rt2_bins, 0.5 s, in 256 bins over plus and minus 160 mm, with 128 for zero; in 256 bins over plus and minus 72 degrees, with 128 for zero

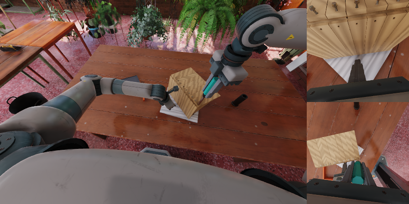R 439 -190 284, 0 1 -100, -96 -26 0, 28. L 512 -73 22, 30 -42 -86, -81 -59 0, 0. Base. Camera 120 11 656, 53 8 -85, 15 -99 0

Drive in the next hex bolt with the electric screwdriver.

0 129 128 140 128 128 128 255 128 128 128 128 128 128 255 128 128 128
